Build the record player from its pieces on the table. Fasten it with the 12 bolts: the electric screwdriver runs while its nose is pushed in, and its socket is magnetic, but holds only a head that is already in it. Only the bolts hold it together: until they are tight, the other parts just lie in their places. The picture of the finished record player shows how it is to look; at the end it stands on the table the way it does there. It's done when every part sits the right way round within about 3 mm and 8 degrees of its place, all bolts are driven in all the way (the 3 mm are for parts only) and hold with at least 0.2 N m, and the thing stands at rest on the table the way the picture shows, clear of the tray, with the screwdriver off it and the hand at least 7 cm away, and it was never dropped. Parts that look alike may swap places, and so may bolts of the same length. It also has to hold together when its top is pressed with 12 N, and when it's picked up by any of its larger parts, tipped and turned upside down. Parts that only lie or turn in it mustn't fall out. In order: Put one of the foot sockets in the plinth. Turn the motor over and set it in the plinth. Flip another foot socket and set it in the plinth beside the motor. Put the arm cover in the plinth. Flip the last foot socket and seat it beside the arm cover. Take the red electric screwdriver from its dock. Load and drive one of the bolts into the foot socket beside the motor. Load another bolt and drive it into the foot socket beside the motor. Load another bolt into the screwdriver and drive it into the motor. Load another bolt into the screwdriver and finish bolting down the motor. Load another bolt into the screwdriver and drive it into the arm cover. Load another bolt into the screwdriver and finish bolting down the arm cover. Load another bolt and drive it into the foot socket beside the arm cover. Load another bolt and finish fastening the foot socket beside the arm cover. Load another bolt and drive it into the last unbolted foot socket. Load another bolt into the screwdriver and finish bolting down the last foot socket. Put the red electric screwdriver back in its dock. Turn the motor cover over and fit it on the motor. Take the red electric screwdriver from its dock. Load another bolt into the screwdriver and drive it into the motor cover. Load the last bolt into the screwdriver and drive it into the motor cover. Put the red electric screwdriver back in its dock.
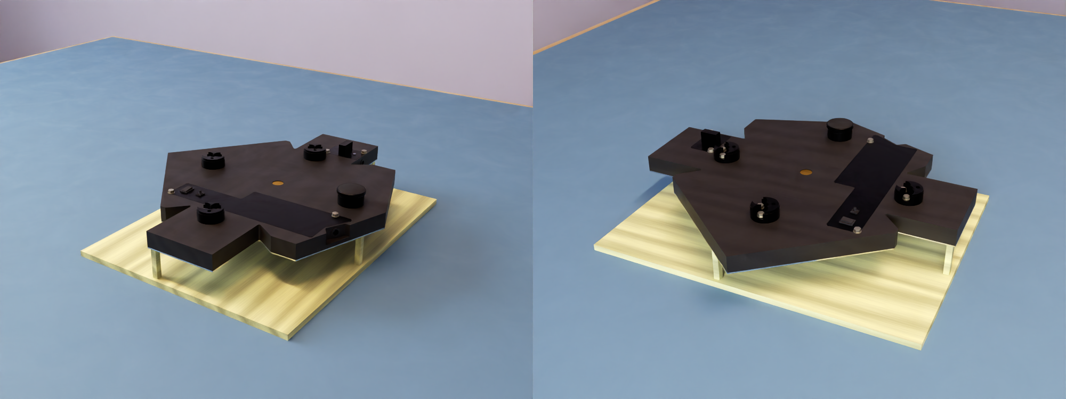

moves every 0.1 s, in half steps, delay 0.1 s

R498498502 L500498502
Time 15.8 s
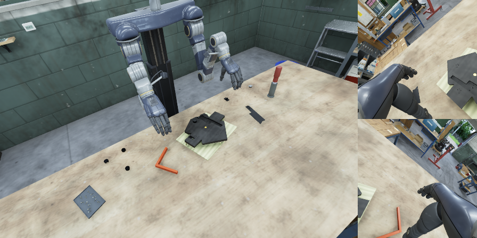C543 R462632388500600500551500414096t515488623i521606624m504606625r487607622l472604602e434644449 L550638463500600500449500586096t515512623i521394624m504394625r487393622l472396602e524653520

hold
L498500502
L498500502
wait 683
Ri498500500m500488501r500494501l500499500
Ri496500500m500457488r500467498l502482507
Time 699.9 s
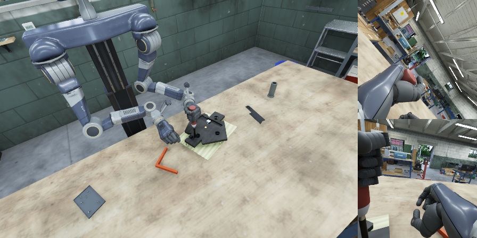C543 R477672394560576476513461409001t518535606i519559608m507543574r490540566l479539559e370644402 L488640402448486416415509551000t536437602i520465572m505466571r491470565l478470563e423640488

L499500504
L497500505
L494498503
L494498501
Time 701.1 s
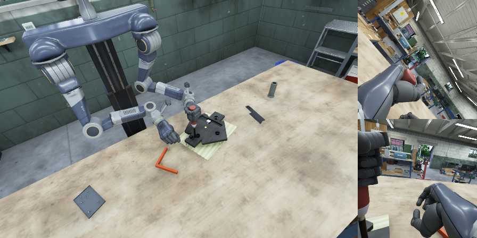C543 R477672394560576476513461409001t518535606i519559608m507543574r490540566l479539559e370644402 L488640402448486416415509551000t536437602i520465572m505466571r491470565l478470563e423640488

hold
hold
hold
hold
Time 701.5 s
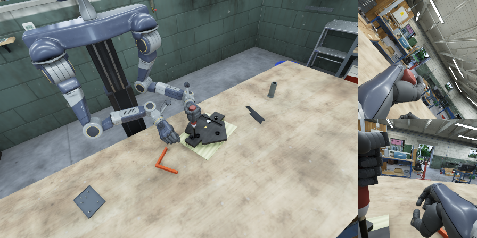C543 R477672394560576476513461409001t518535606i519559608m507543574r490540566l479539559e370644402 L488640402448485416415509551000t536437602i520465572m505466571r491470565l478470563e423640488

hold
hold
Lm501488488
hold
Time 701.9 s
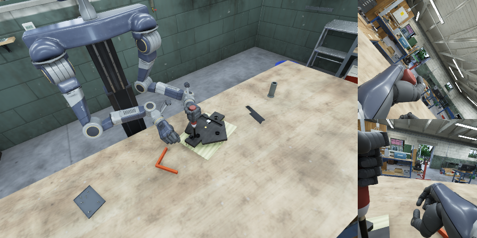C543 R477672394560576476513461409001t518535606i519559608m507543574r490540566l479539559e370644402 L488640402448485416415509551000t536437602i520465572m506466571r491470565l478470563e423640488

L498500500
L500500500
L500500502l501490485
hold
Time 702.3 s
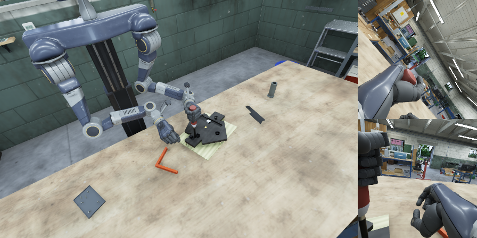C543 R477672394560576476513461409001t518535606i519559608m507543574r490540566l479539559e370644402 L489640402448486416415509551000t536437602i520465572m506466571r491470565l478470563e423640488

L496500503m500488487
L494500503
hold
L496498501m499488488
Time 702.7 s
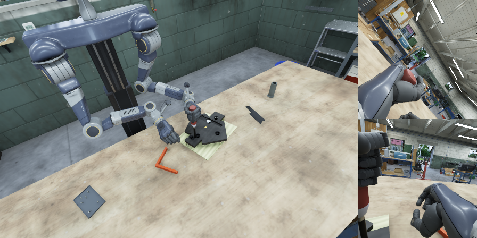C543 R477672394560576476513461409001t518535606i519559608m507543574r490540566l479539559e370644402 L488640403448486416415509551000t536437602i520465572m506466571r491469565l479470563e423640488

L498498498l500491485
hold
hold
L496498503
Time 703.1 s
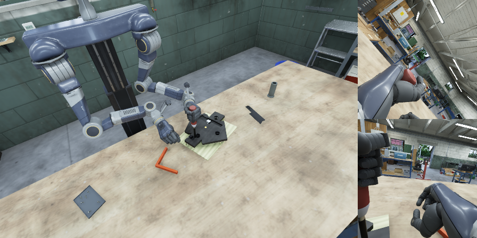C543 R477672394560576476513461409001t518535606i519559608m507543574r490540566l479539559e370644402 L488640402448486416415509551000t536437602i520465572m505466571r491469565l479470563e423640488

hold
Ll500491485
Lm500488487
hold
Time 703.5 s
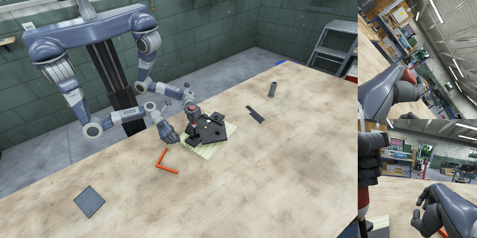C543 R477672394560576476513461409001t518535606i519559608m507543574r490540566l479539559e370644402 L488640402448486416415509551000t536437602i520465572m505466571r491469565l478470563e423640488

hold
hold
hold
hold
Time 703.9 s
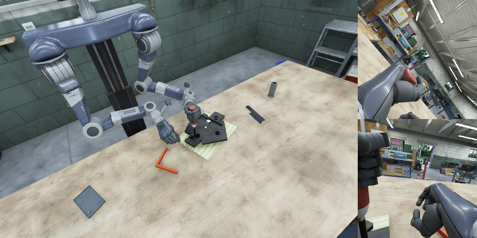C543 R477672394560576476513461409001t518535606i519559608m507543574r490540566l479539559e370644402 L488640402448486416415509551000t536437602i520465572m505466571r491469565l478470563e423640488

hold
hold
hold
L498502500
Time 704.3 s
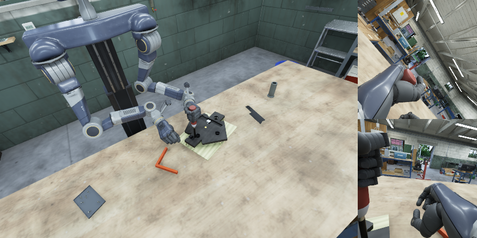C543 R477672394560576476513461409001t518535606i519559608m507543574r490540566l479539559e370644402 L488640402448486416415509551000t536437602i520465572m505466571r491469565l478470563e423640488

L498506500
L498508502
L498508502498500502500
hold
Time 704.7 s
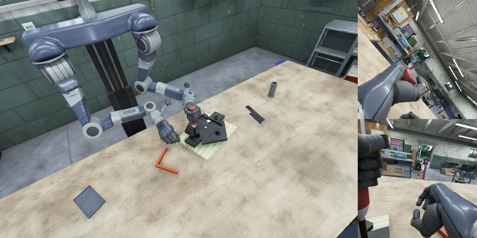C543 R477672394560576476513461409001t518535606i519559608m507543574r490540566l479539559e370644402 L488641403448486416415510551000t536437602i520465572m505466571r491469565l478470563e423640488

L498508500
L498508500
hold
hold
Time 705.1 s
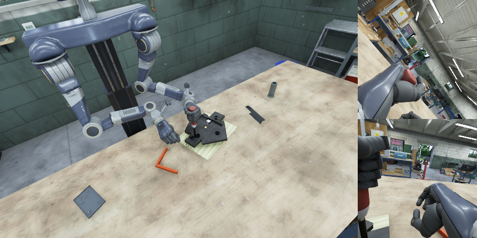C543 R477672394560576476513461409001t518535606i519559608m507543574r490540566l479539559e370644402 L488641402448486416415510551000t536437602i520465572m505466571r491469565l478470563e423640488

hold
hold
hold
hold
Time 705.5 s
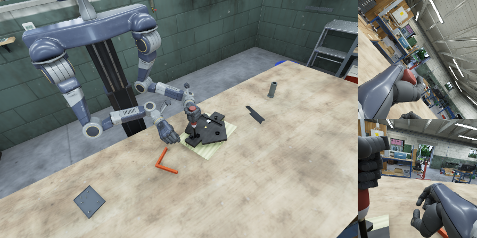C543 R477672394560576476513461409001t518535606i519559608m507543574r490540566l479539559e370644402 L488641402448486416415510551000t536437602i520465572m505466571r491469565l478470563e423640488

L498508502
L498510502
hold
hold
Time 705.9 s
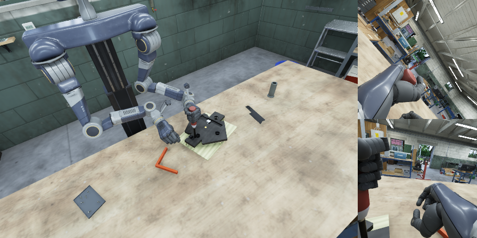C543 R477672394560576476513461409001t518535606i519559608m507543574r490540566l479539559e370644402 L488642402448486416415510551000t536437602i520465572m505466571r491469565l478470563e423640488

hold
L500510502
hold
hold
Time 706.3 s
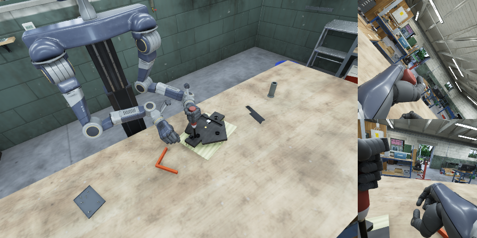C543 R477672394560576476513461409001t518535606i519559608m507543574r490540566l479539559e370644402 L488642402448486416415510552000t536437602i520465572m505466571r491469565l478470563e423640488

Ll499491485
hold
hold
hold
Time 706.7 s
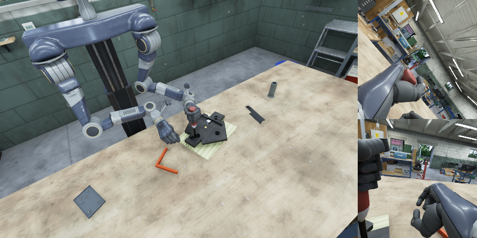C543 R477672394560576476513461409001t518535606i519559608m507543574r490540566l479539559e370644402 L488642402448486416415510551000t536437602i520465572m505466571r491469565l478470563e423641488

Lm501488488l500491485
Lr498488487
hold
L498510500
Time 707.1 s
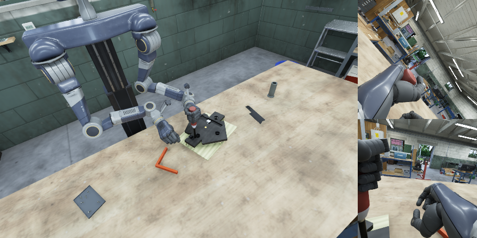C543 R477672394560576476513461409001t518535606i519559608m507543574r490540566l479539559e370644402 L488642402448486416415510551000t536437602i520465572m506466571r491470565l478470563e423641488

hold
Lm500488487
L500508502l501490484
Lm499488487
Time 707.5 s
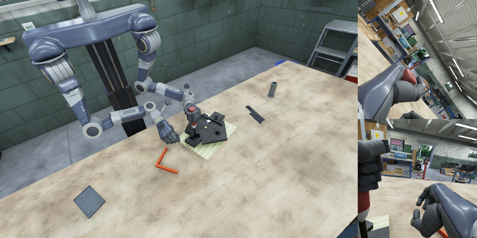C543 R477672394560576476513461409001t518535606i519559608m507543574r490540566l479539559e370644402 L488642402448486416415510551000t536437602i520465572m506466571r491470565l478470563e423641488

Lr499487488
hold
L498510502
R498500500t500498500i500502500
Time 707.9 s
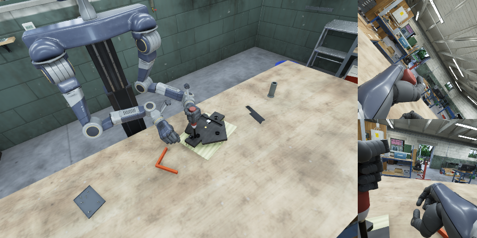C543 R477672394560576476513461409001t518535606i519559608m507543574r490540566l479539559e370644402 L488642402448486416415510551000t536437602i520465572m505466571r491470565l479470563e423641488

R489500496500504500500
R476498491502508500500t500498500
R459500484504512499500 L500508502
R444500474504518497500t500499500
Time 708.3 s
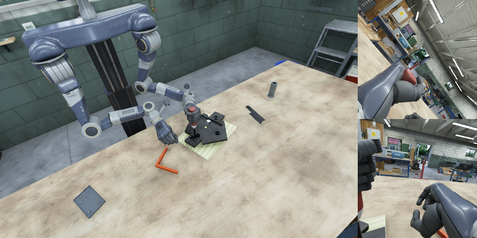C543 R472672392559577474508462408004t518533606i519561608m507543574r490540566l479539559e365645405 L488643402448486416415510552000t536437602i520465572m505466571r491470565l479470563e423641488

R427498468506524497500
R414498464506528497500 Ll500491485
R408500463506528499500
R408502463506530499500
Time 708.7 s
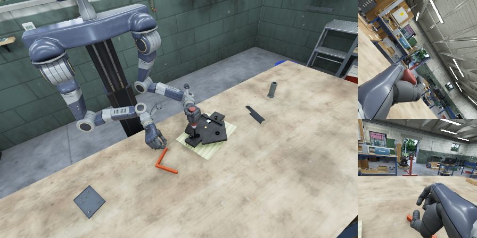C543 R454672384554577467489467406004t518533606i519561608m507543574r490540566l479539559e350646425 L488643402448486416415510551000t536437602i520465572m505466571r491469565l479470563e423640488

R409502461506530497500 L500508502
R411504459506530497500
R410504455508530499500
R412502454508530497500 L500510502
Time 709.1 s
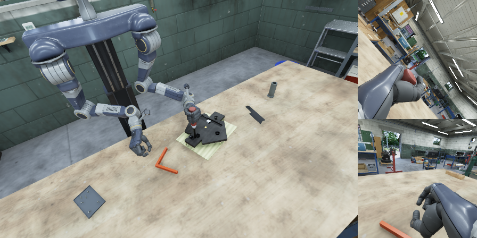C543 R433673374547578459468472409004t518533606i519561608m507543574r490540566l479539559e343641442 L488643402448486416415510551000t536437602i520465572m505466571r491469565l479470563e423641488

R413500456506528497500
R411498459506528499500
R412496462506530499500
R414494466506530499500
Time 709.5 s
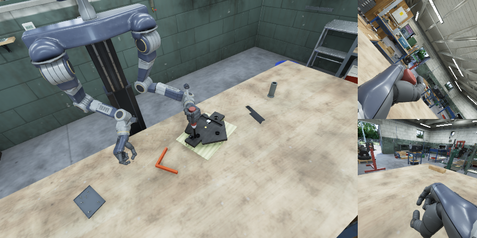C543 R413673365539580454449477417004t518533606i519561608m507543574r490540566l479539559e341637452 L488643402448486416415510552000t536437602i520465572m505466571r491469566l479470563e423641488

R414496464508530499500
R411498461508530499500 Lm500488488l499491485
R411498459506530499500
R413498460506530499500
